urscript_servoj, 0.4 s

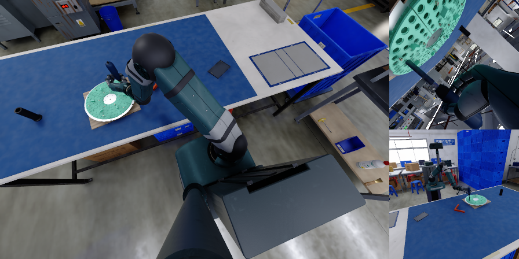R joints -37 43 110 -61 -88, 628 383 164, 100 0 -6, 0 100 0, 24, tips 17 28 124, 22 66 125, 5 66 125. Torso joints 550. Base. Camera -7 155 715, 34 -12 -93, -33 -95 0
servoj([-0.6427, 0.7535, 1.9266, -1.0617, -1.5319])
rq_move(192)
set_thumb([0.017, 0.028, 0.124])
set_index([0.022, 0.066, 0.125])
set_middle([0.005, 0.066, 0.125])
set_torso([0.550])
set_base([0.000, 0.000, 0.0000])

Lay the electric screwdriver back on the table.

servoj([-0.6425, 0.7523, 1.9275, -1.0623, -1.5321])
rq_move(232)
set_thumb([0.017, 0.051, 0.116])
set_index([0.020, 0.051, 0.120])
set_middle([0.004, 0.059, 0.122])
set_base([0.000, 0.000, -0.0002])
